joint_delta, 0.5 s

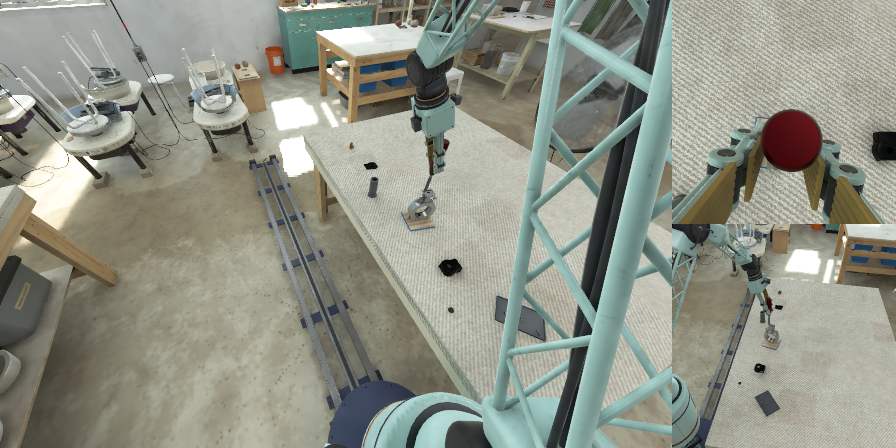R joints -11 34 102 -32 44 103, 820 24 314, 13 -35 -93, -94 -35 0, 35. Torso joints 155. Base. Head 12 50. Camera 55 226 820, 63 13 -77, 21 -98 0

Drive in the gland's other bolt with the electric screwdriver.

R500500501499498502485
